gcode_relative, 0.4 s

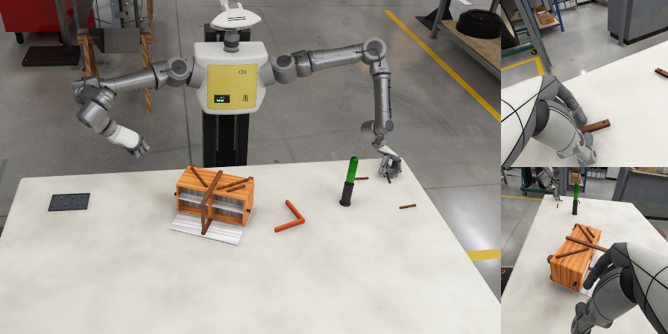R 523 -398 294, -41 7 -91, 38 92 -10, 12, tips 16 31 122, 18 71 124, 7 47 80, -11 43 71. L 408 677 5, 40 -15 -91, -12 -99 10, 6, tips 17 -35 122, 19 -67 124, 7 -47 79, -11 -43 71. Base. Camera 2007 -249 1333, -78 15 -60, 15 99 5

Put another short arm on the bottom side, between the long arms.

T1 G91 G1 X0.0 Y0.0 Z0.0 A0.0 B0.0 C0.0 S11.4
T2 G91 G1 X0.0 Y0.4 Z-2.6 A0.0 B0.0 C0.0 S6.5
